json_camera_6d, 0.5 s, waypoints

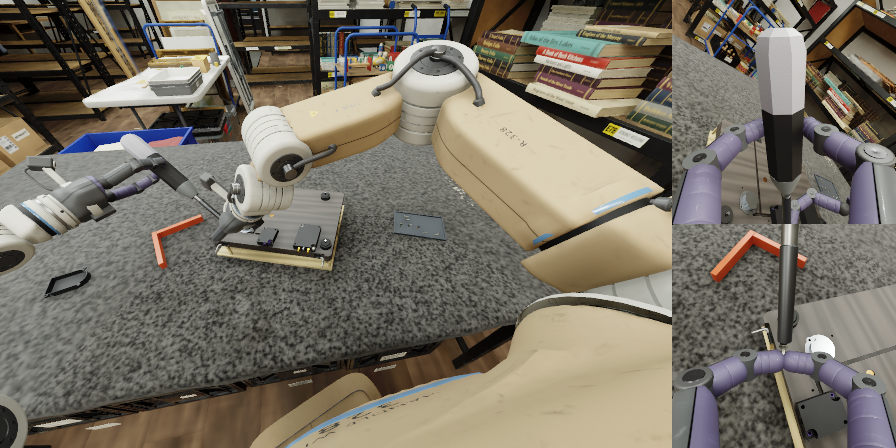R -241 4 507, -58 23 78, 46 -69 55, 0, tips 0 -7 130, 0 6 130. L -356 -111 448, 48 -60 64, 62 -29 -73, 25, tips 0 21 145, 0 -21 146. Base. Head -29 46. Camera 1255, 0 -70 -72
{"right": {"position": [-0.241, 0.004, 0.507], "rotation": [-0.668, -0.682, -0.297, 0.462, -0.693, 0.554], "gripper": 0.000, "thumb": [0.000, -0.007, 0.130], "index": [0.000, 0.006, 0.130]}, "left": {"position": [-0.356, -0.111, 0.448], "rotation": [-0.626, -0.745, -0.229, 0.616, -0.293, -0.731], "gripper": 0.025, "thumb": [0.000, 0.021, 0.145], "index": [0.000, -0.021, 0.146]}, "base": [0.000, 0.000, 0.000], "head": [-0.513, 0.796]}

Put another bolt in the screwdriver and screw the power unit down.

{"right": {"position": [-0.243, 0.001, 0.507], "rotation": [-0.667, -0.683, -0.299, 0.572, -0.726, 0.382], "gripper": 0.000, "thumb": [0.000, -0.001, 0.126], "index": [0.000, -0.005, 0.123]}, "left": {"position": [-0.356, -0.111, 0.447], "rotation": [-0.621, -0.750, -0.227, 0.621, -0.295, -0.726], "gripper": 0.010, "thumb": [0.000, -0.008, 0.130], "index": [0.000, 0.023, 0.119]}, "base": [0.000, 0.000, 0.000], "head": [-0.512, 0.796]}
